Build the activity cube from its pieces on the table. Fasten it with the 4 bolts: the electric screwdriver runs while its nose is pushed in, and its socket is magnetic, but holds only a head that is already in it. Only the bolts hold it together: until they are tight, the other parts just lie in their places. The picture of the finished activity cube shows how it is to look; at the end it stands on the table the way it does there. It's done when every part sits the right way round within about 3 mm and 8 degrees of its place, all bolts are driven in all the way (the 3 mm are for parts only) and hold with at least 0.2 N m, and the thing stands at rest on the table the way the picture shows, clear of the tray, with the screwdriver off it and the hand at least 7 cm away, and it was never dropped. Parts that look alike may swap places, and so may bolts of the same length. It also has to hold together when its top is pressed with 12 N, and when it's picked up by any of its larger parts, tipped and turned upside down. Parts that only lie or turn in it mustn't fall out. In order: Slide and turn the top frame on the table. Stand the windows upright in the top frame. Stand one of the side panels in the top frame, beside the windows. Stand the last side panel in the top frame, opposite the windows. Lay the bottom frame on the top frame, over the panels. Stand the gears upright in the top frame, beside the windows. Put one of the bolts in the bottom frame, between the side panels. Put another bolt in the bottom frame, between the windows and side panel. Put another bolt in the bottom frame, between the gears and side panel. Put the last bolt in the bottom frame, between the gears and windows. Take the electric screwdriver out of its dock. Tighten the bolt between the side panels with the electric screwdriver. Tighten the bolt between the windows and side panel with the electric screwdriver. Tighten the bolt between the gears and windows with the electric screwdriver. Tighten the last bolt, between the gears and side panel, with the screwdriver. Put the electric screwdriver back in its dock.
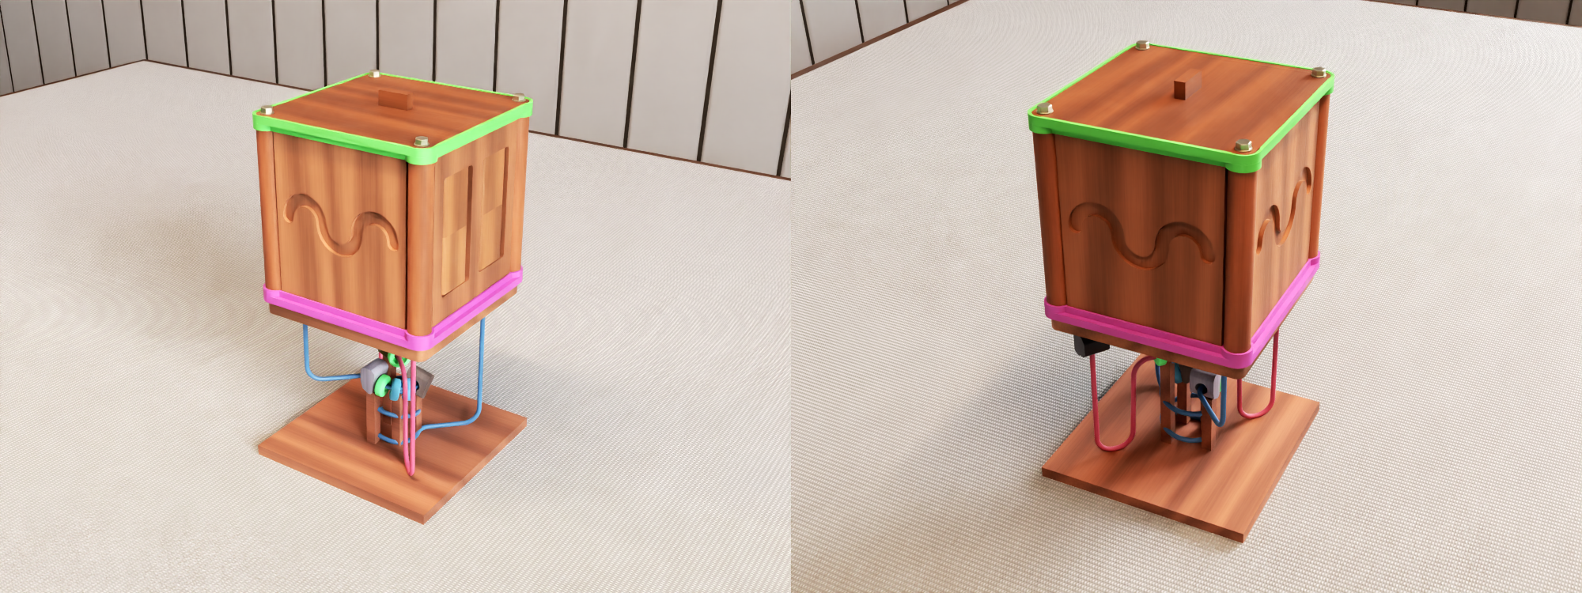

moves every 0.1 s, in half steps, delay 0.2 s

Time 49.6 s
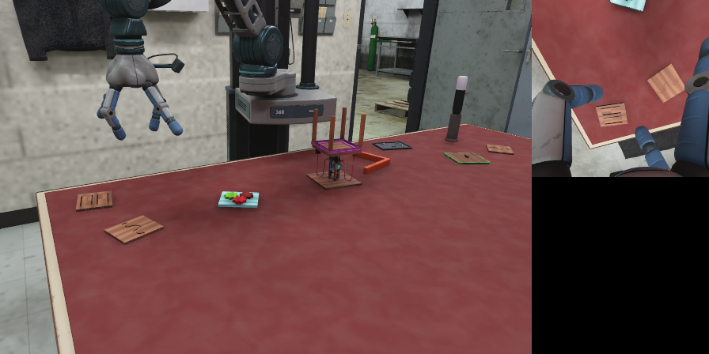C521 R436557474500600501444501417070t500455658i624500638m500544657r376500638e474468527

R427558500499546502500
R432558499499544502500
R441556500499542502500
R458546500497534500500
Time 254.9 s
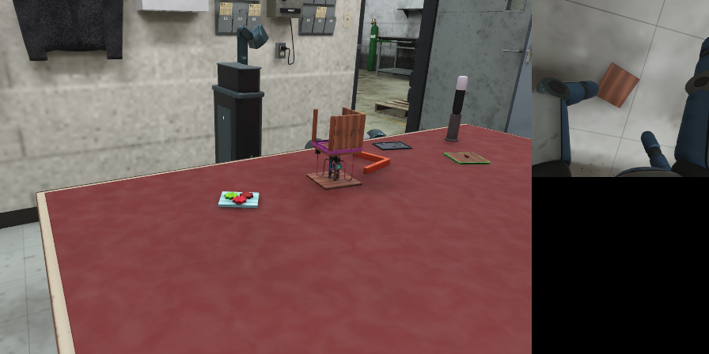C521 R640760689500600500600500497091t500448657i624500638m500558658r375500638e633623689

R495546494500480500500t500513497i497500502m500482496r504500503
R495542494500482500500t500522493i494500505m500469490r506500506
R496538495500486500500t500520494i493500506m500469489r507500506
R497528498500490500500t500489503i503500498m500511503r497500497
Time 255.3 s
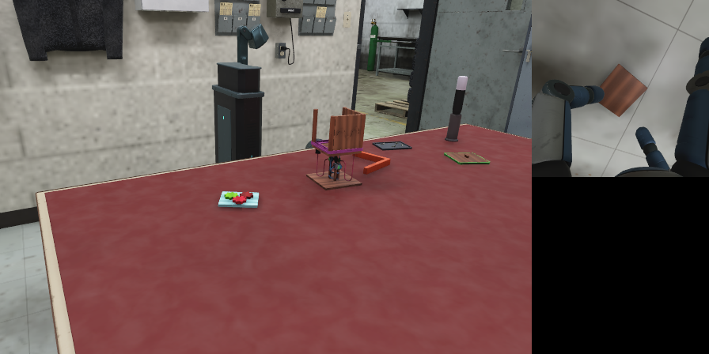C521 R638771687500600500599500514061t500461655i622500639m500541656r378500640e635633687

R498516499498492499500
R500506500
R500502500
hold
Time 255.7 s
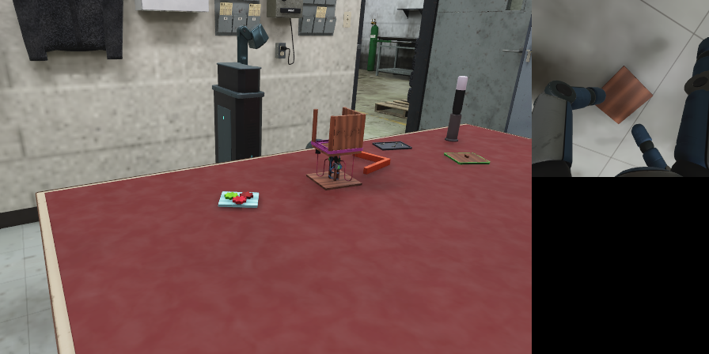C521 R638776687500600499598500521064t500457657i623500639m500540656r377500639e636639687

hold
R500500500
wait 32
R500504500
R500510500
R500520500
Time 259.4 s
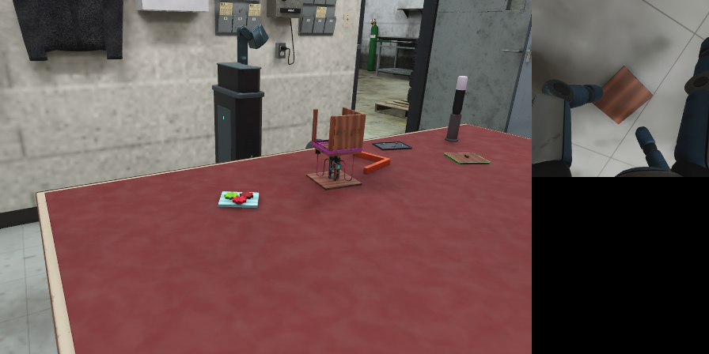C521 R638777687500600499598500521071t500455657i624500638m500545657r376500638e636639687

R503532500503500500500
R501538498
R500536500
R499528502
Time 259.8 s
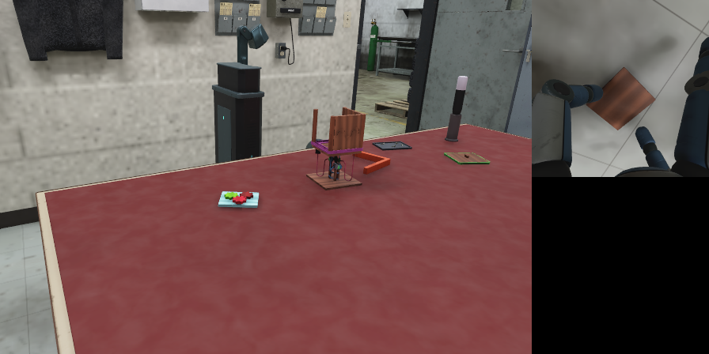C521 R638782686500600500598500521071t500455657i624500638m500545657r376500638e636644687

R500520500
R500514500
R500510500
hold
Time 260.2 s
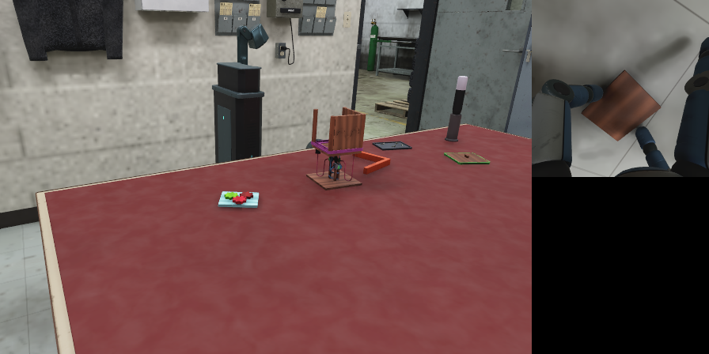C521 R638788687500600500598500521071t500455657i624500638m500545657r376500638e635650686

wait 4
Rt500508500m500492500
Rt500511500m500489500
Rt500501500m500499500
Rt500506498i499500501m500490497r502500502
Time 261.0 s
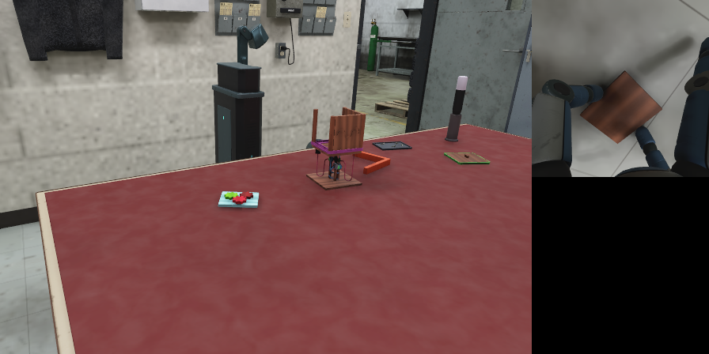C521 R638789687500600500598500521069t500457657i624500638m500544657r376500638e634651686

R500504500t500506498i496500503m500489497r504500503
Rt500507498i495500504m500488497r505500505
Rt500507499i494500505m500489498r506500505
Rt500508498i493500505m500488497r506500505
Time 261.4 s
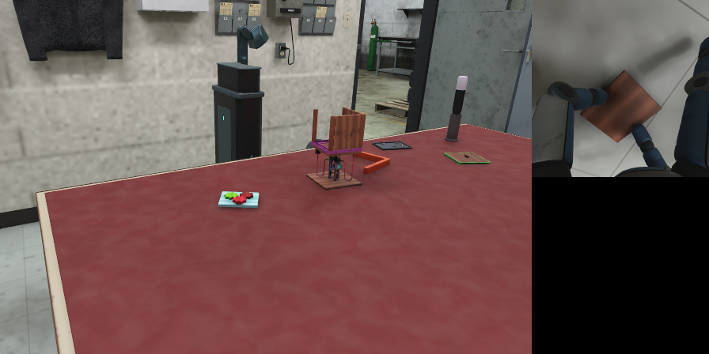C521 R638788687500600500598500521056t500463656i623500639m500538656r377500639e634651686

Rt500509498i493500505m500487496r507500505
Rt500510497i493500505m500486495r507500505
Ri494500504m500484495r507500505
Rt500511497i494500504m500483495r507500505
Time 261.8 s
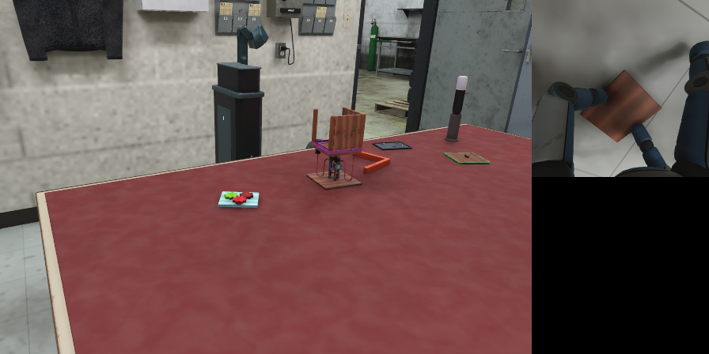C521 R638788687500600500598500521055t500463657i614500646m500537657r385500645e635651686

R500502500t500512496i493500504m500482494r507500504
R500500500t500513496i493500504m500481493r505500503
R500496500t500514496i494500504m500479493r505500503
R500492500t500515495i495500503m500478492r506500503
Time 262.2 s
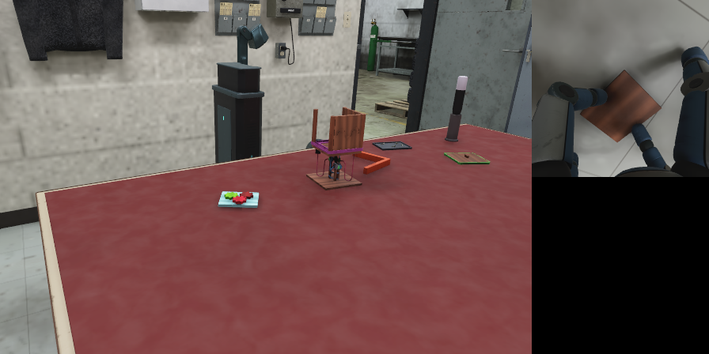C521 R638788687500600500598500521055t500463657i608500650m500537657r392500650e635651686

R498486499i495500502
R500484500
R502482501i498500501r503500501
R499482502i499500501
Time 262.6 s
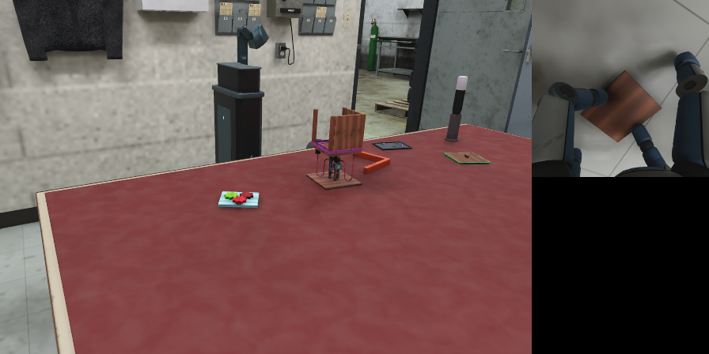C521 R638787687500600500598500521055t500463657i601500654m500537657r399500654e635649686

R500486500
R500492500
Ri499500500
hold
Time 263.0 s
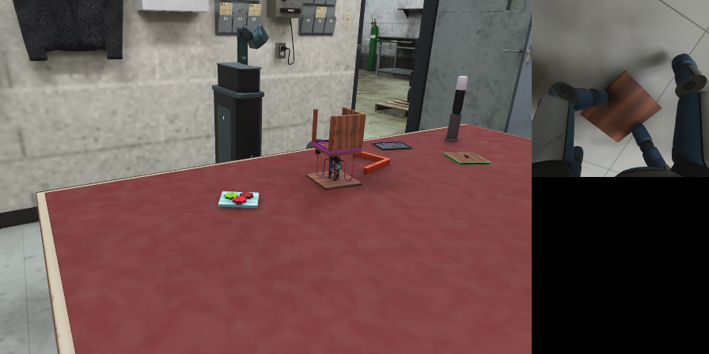C521 R638783687500600500598500521055t500463657i598500656m500537657r403500655e635646686

hold
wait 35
R500498500
R500494500
R500492500
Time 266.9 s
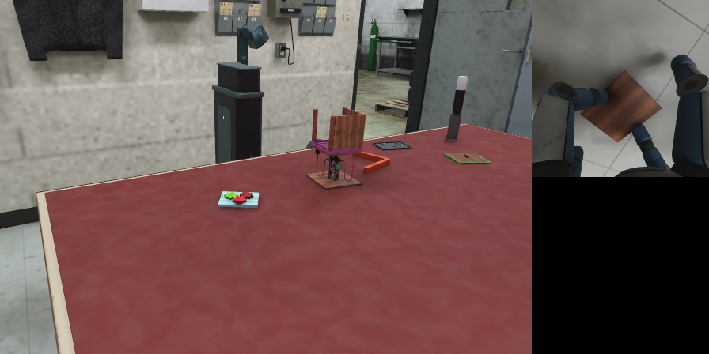C521 R638783687500600500598500521055t500463657i597500656m500537657r403500656e635645686

R500488500
R502482501
R500476503
R500472503
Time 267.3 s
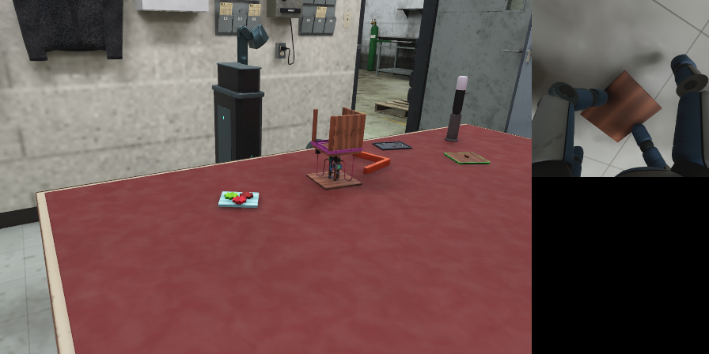C521 R638780687500600500598500521055t500463657i597500656m500537657r403500656e636644686

R502468504
R502466504
R502466504
R502466504
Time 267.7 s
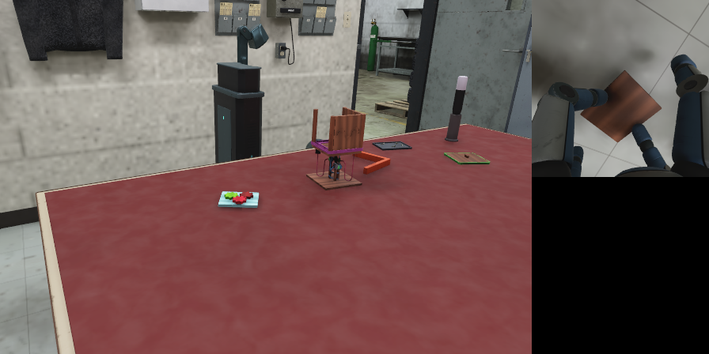C521 R639774687500600500598499521055t500463657i597500656m500537657r403500656e636638687

R502466504
R502466504
R504466505
R504464505
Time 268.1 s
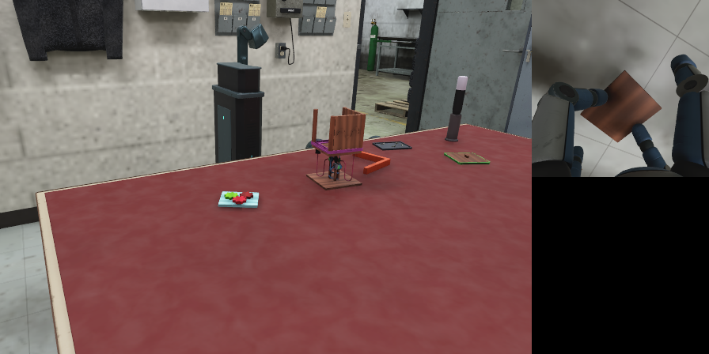C521 R639768688500600500598499521055t500463657i597500656m500537657r403500656e635630688

R501464506
R502466504
R502466504
R501466506
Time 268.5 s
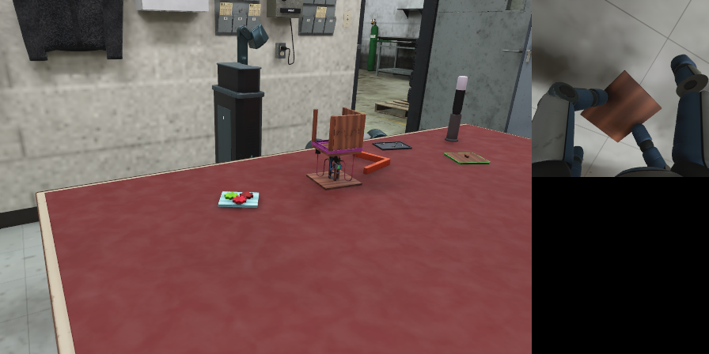C521 R639760689500600500598500521055t500463657i597500656m500537657r403500656e634623689

R503466507
R504466505
R502464504
R502464504
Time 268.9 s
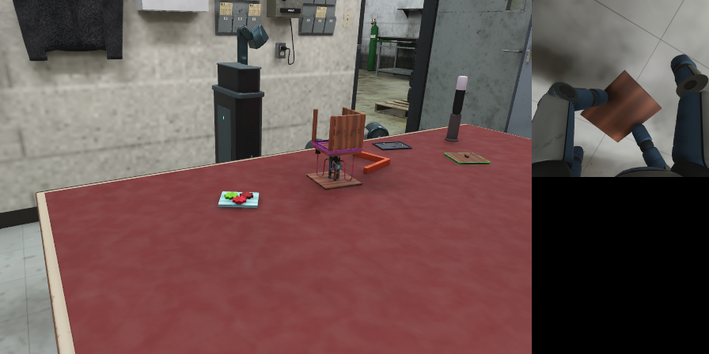C521 R640752691501600500598499521055t500463657i597500656m500537657r403500656e632616690

R502466504
R504466505
R502464504
R502464504
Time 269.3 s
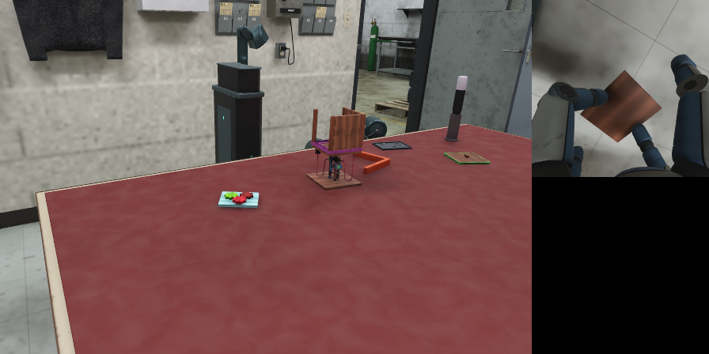C521 R641744691500600500598499521055t500463657i597500656m500537657r403500656e629608690

R502466504
R504466505
R503466507
R501466506
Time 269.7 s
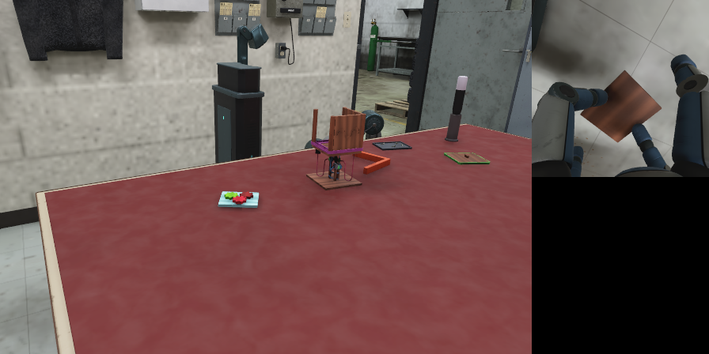C521 R641736692500600500598499521055t500463657i597500656m500537657r403500656e625602691

R502466504
R502464504
R504464505
R503466507
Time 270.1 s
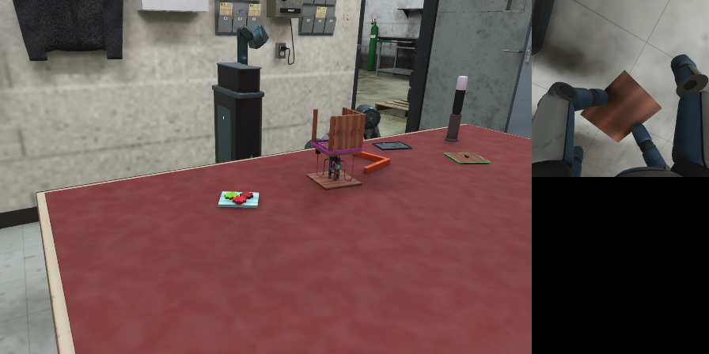C521 R642729693501600500598499521055t500463657i597500656m500537657r403500656e620596691

R501466506
R502466504
R502466504
R504466505
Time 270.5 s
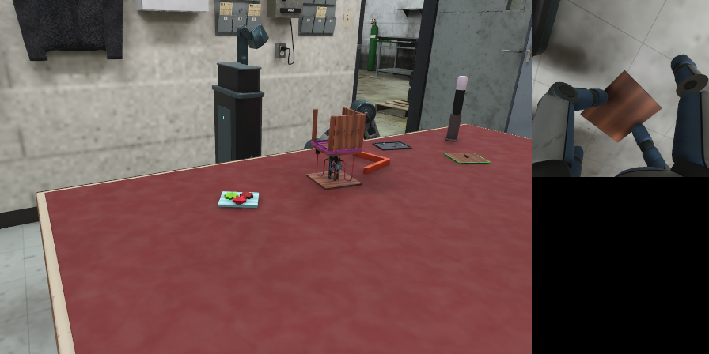C521 R642721695501600500598499520055t500463657i597500656m500537657r403500656e615590692

R504466505
R502468504
R500472503
R502478501
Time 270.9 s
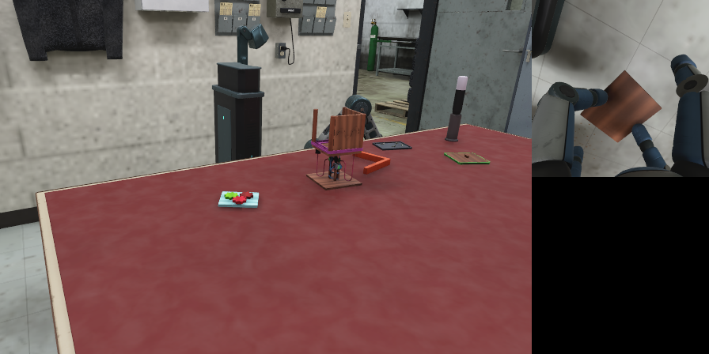C521 R643714696500600500598499520055t500463657i597500656m500537657r403500656e610585692

R502482501
R500488500
R500492500
R500496500
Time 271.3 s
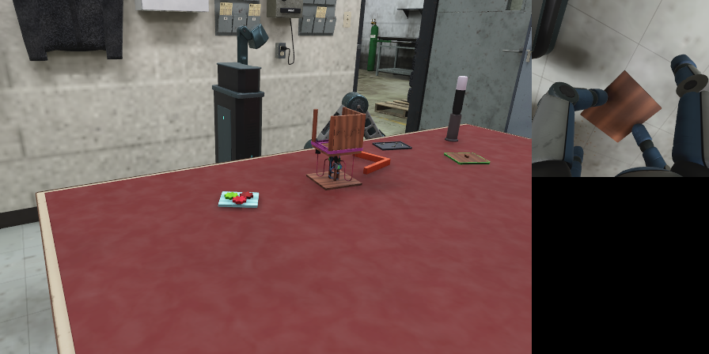C521 R643709696500600500598500520055t500463657i597500656m500537657r403500656e606582692

R500498500
hold
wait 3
Re503498492
hold
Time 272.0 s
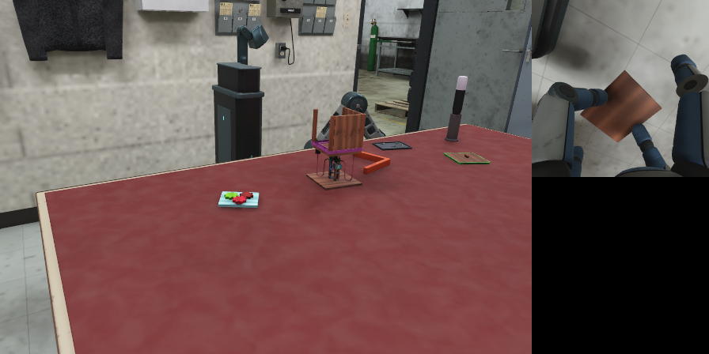C521 R643708696500600500598500520055t500463657i597500656m500537657r403500656e605582692

hold
hold
hold
hold
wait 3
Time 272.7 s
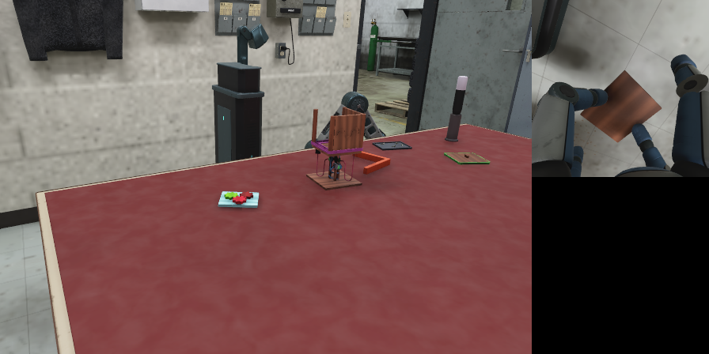C521 R643708696500600500598500520055t500463657i597500656m500537657r403500656e605582691

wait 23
R500498500
R500492500
R500486500e500486500
R500480500e504478501
R500474500e504472501
R500470500e500468500
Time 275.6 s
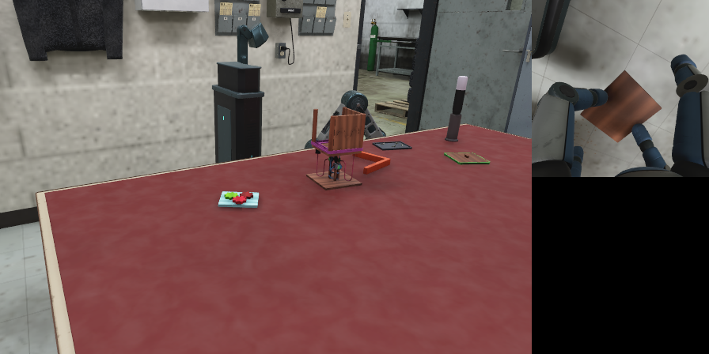C521 R643706696500600500598500520055t500463657i597500656m500537657r403500656e605580691

R500462500e500462500
R500456500e500456500
R500450500e502450501
R500446500e502446501
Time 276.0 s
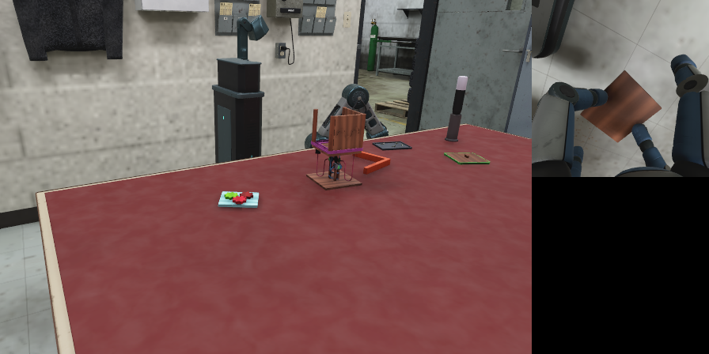C521 R643699696500600500598500520055t500463657i597500656m500537657r403500656e605574691

R500440500e503438500
R500436500e506432502
R501432498e510426502
R500428500e515418506
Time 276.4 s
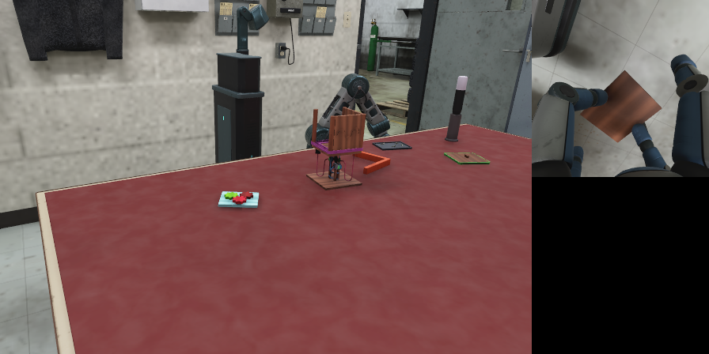C521 R643687696500600500598500520055t500463657i597500656m500537657r403500656e604563690

R498426499e523408509
R498422499e531400512
R498420499e540390513
R500420500e548382515
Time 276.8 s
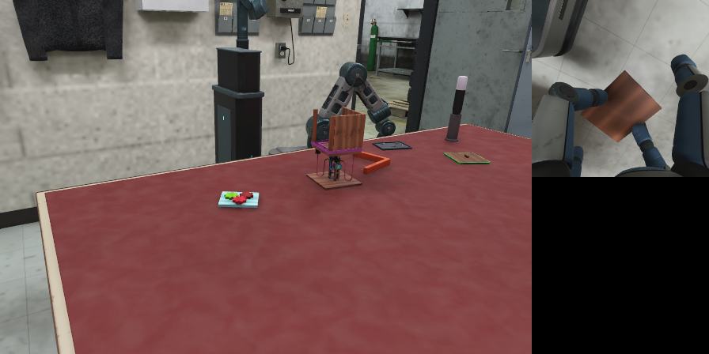C521 R643671696500600500598500520055t500463657i597500656m500537657r403500656e600550689

R498420499e559372517
R498418499e567362520
R497418500e575352521
R497420500e586342524
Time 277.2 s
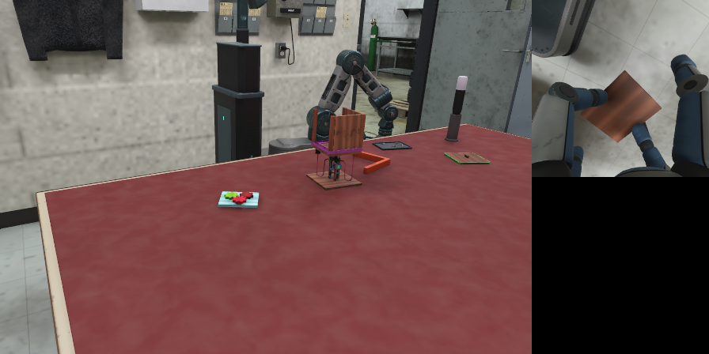C521 R643654696499600500598501520055t500463657i597500656m500537657r403500656e596538688

R496420499e594334527
R496422499e601326527
R496426499e607318529
R496430499e616312530
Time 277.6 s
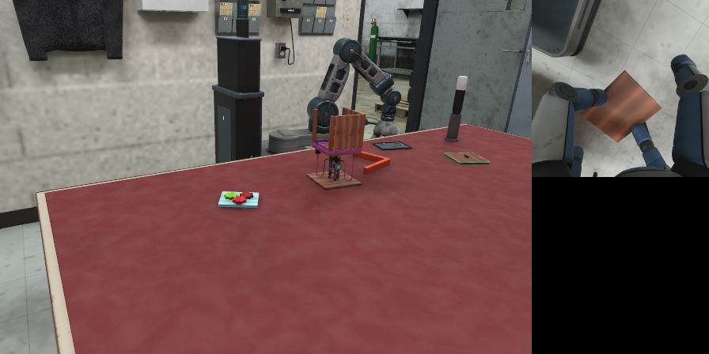C521 R643638696498600500598502520055t500463657i597500656m500537657r403500656e592526687

R494432498e620308531
R494438498e625306531
R494442498e626306533
R496446499e629306532
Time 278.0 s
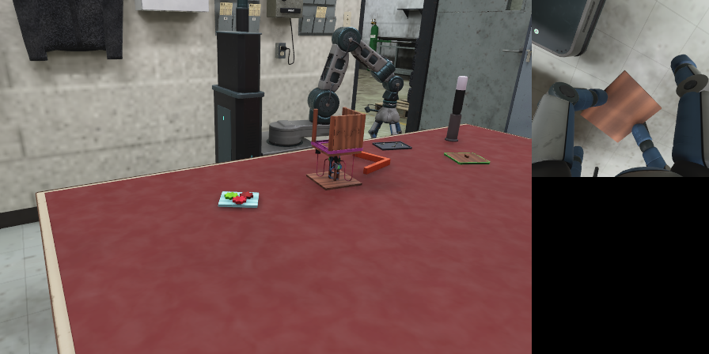C521 R643625696497600500598503520055t500463657i597500656m500537657r403500656e589516687

R496452499e631310533
R494460498e631316533
R494466498e628324534
R494472498e625336531
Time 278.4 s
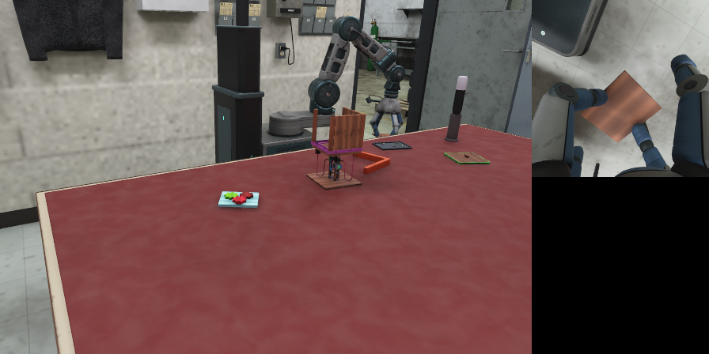C521 R644614696497600500598503520055t500463657i597500656m500537657r403500656e589506687

R493478500e620348531
R493484500e614364529
Re607382529
Re598398527
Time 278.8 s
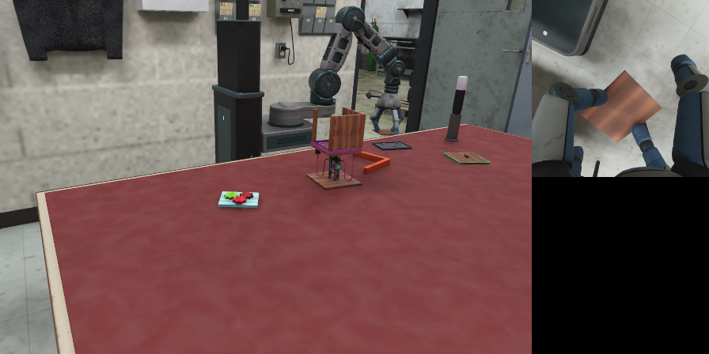C521 R643609696498600500598502520055t500463657i597500656m500537657r403500656e592496687

Re588414525
R497496498e575428521
Re562442519
hold
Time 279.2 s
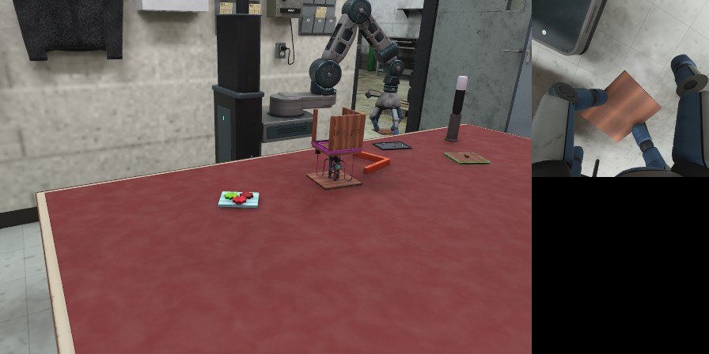C521 R643609696499600500598501520055t500463657i597500656m500537657r403500656e598489689

R498490499
R500476500e494480501
R500460500e500460503
R502450501e504446501
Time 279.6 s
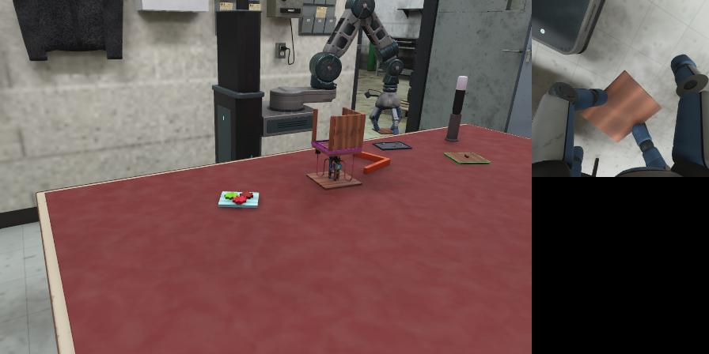C521 R643607696500600500598500520055t500463657i597500656m500537657r403500656e601485689

R500444500e503442500
R500442500e503438502
R500446500e506440502
R500456500e510448502
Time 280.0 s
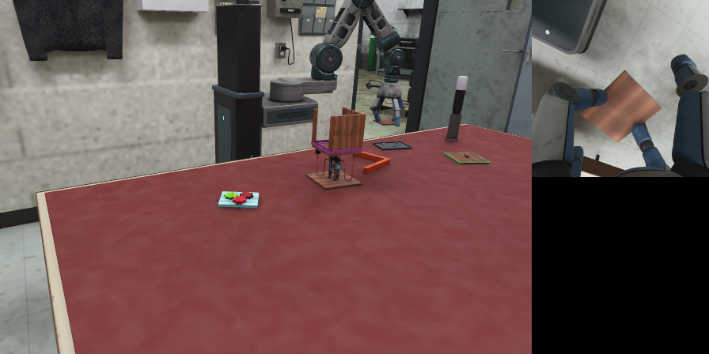C521 R643598696500600500598500520055t500463657i597500656m500537657r403500656e600475689

R498470499e512460504
hold
hold
hold
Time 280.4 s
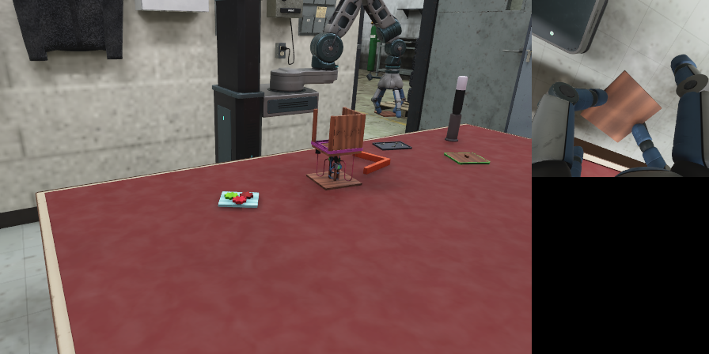C521 R643588696500600500598500520055t500463657i597500656m500537657r403500656e600465689

hold
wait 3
R501498498
R502498494
R501500488
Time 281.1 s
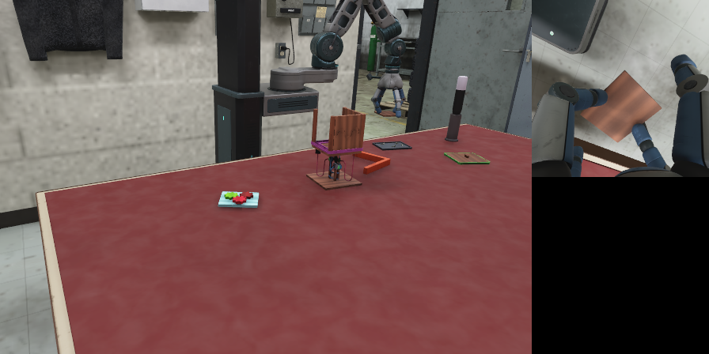C521 R643588696500600500598500520055t500463657i597500656m500537657r403500656e601465689

R500500483
R502500477
R504500471
R503502465
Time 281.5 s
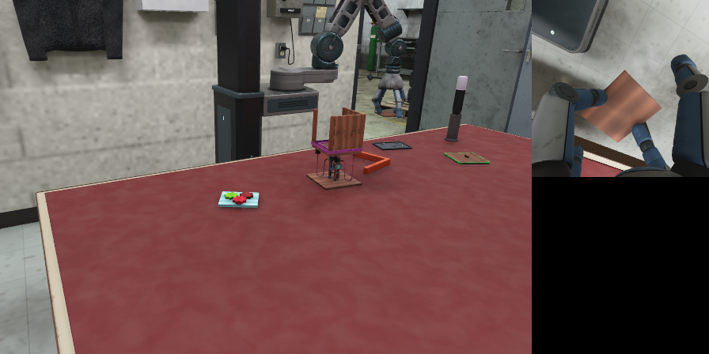C521 R643588694500600500598500520055t500463657i597500656m500537657r403500656e601465688

R502502462
R503502461
R504502459
R504502459
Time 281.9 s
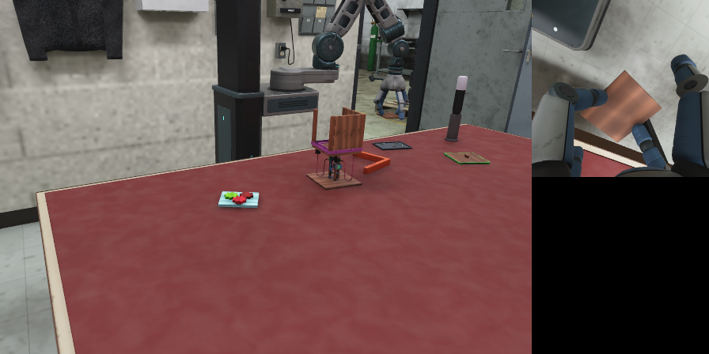C521 R643589687500600500598500520055t500463657i597500656m500537657r403500656e602465684

R504502459
R504502459
R503502458
R504500459
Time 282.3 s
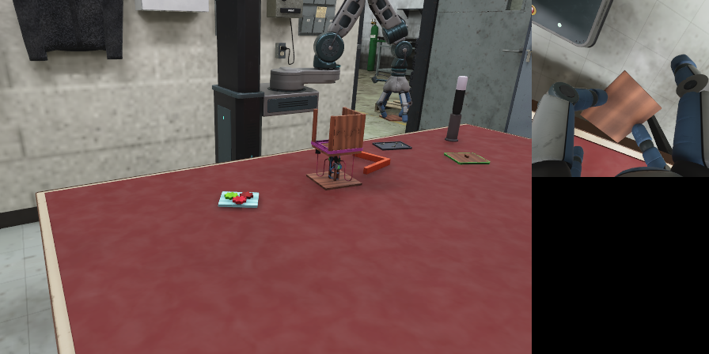C521 R644589679500600500598500520055t500463657i597500656m500537657r403500656e603465678

R504500459
R504502459
R503504458
R502502460
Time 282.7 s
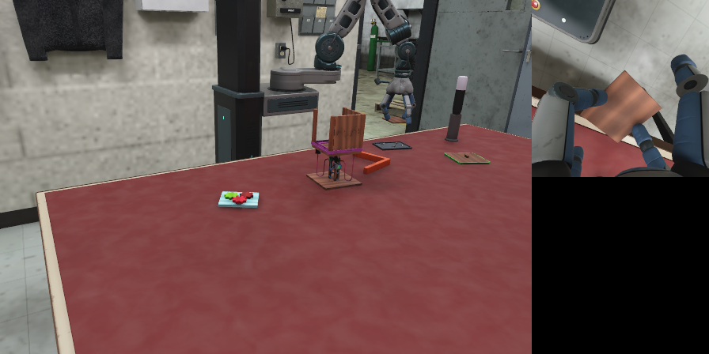C521 R645590669500600500598500520055t500463657i597500656m500537657r403500656e604465673

R503502461
R504502459
R504502459
R504502459
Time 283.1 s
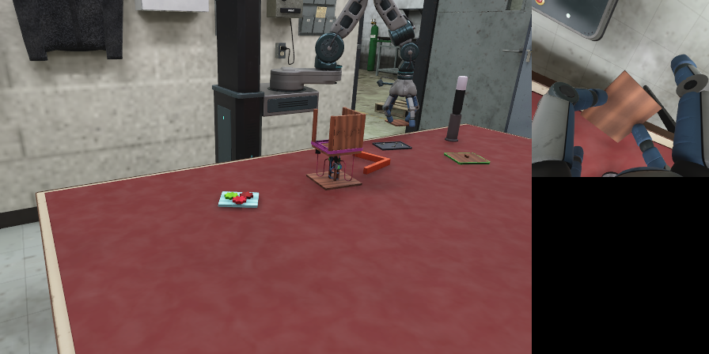C521 R645590661500600500598500521055t500463657i597500656m500537657r403500656e605466667

R502502460
R503502458
R504502459
R504502459
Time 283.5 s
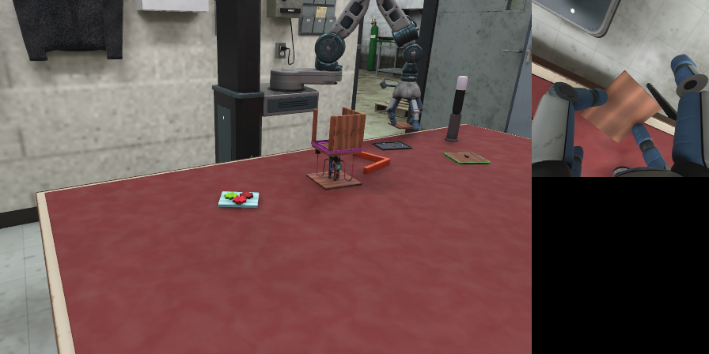C521 R646591651500600500598500520055t500463657i597500656m500537657r403500656e606467662

R503502461
R502504462
R503506468
R504506473
